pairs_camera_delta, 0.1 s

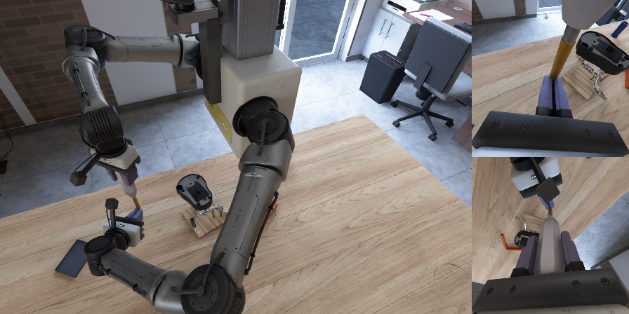R -290 48 741, -2 67 74, -93 -28 24, 34. L -297 178 860, 19 -38 91, 98 17 -13, 2. Base. Camera 1701, 2 -68 -73

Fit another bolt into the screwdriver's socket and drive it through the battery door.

R: position x=+0 y=+0 z=-1 grip=-34 | L: position x=+1 y=+1 z=+0 rotation rx=+0.1 ry=-3.2 rz=-3.5 grip=+1 | base forward=+0 left=+0 turn_left=+0.0
